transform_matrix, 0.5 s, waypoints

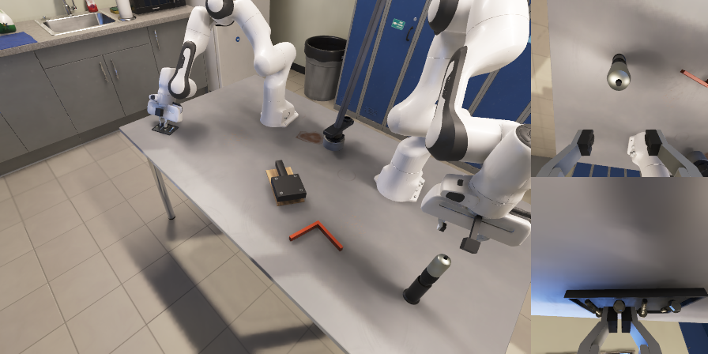R 534 -696 21, 44 15 -88, -34 94 0, 4. L 405 604 282, 0 0 -100, 25 -97 0, 56. Camera 1023 556 841, -51 -51 -69, -72 69 2
right matrix: -0.830 -0.336 0.445 0.534 -0.298 0.942 0.155 -0.696 -0.471 -0.004 -0.882 0.021; gripper: 0.004
left matrix: 0.967 0.254 0.003 0.405 0.254 -0.967 0.000 0.604 0.003 0.001 -1.000 0.282; gripper: 0.056

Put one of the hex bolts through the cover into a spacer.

right matrix: -0.834 -0.332 0.441 0.533 -0.296 0.943 0.150 -0.693 -0.466 -0.006 -0.885 0.039; gripper: 0.000
left matrix: 0.967 0.254 0.003 0.405 0.254 -0.967 0.000 0.603 0.003 0.001 -1.000 0.282
